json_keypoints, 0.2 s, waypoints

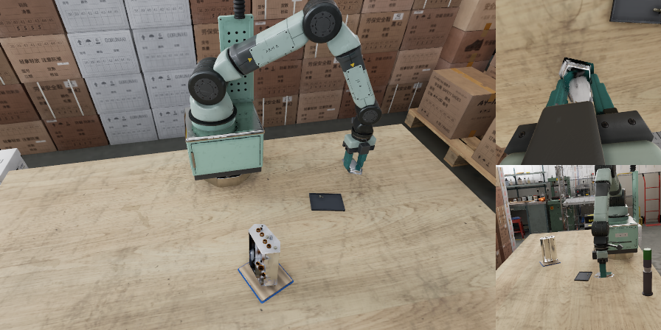R 136 456 72, 0 0 -100, 0 -100 0, 42. Camera 904 -67 800, -75 13 -65, 18 98 -1
{"arm": {"points": [135.2, 456.0, 191.9, 135.7, 487.3, 72.0, 135.5, 425.6, 71.8]}}

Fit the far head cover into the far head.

{"arm": {"points": [174.3, 429.1, 207.9, 173.4, 457.1, 87.8, 175.3, 400.0, 88.0]}}
